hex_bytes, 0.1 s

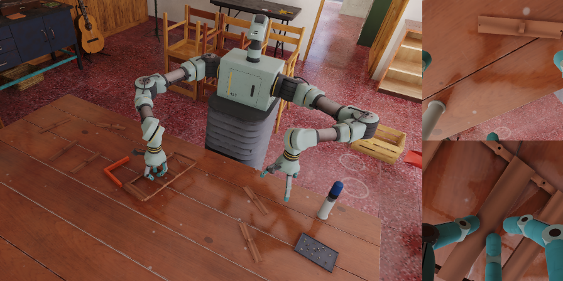R -172 944 874, 1 100 0, 61 0 79, 22, tips 0 -26 146, 19 11 145, -7 6 145. L 361 858 785, 0 100 0, -89 0 45, 142, tips 0 82 147, 71 -41 147, -71 -41 147. Base. Camera 997, 5 64 77, 100 -8 0

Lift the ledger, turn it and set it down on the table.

8057FE854800800800DCF800800800800800800800800800800800800800800800000800800800800800800800800800800800800
